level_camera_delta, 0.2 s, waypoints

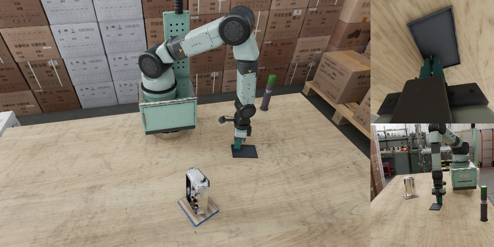R 235 781 748, 0 100 0, -19 0 -98, 8. Camera 800, -1 65 76, 100 1 0

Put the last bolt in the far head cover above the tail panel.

R500498495500500500492
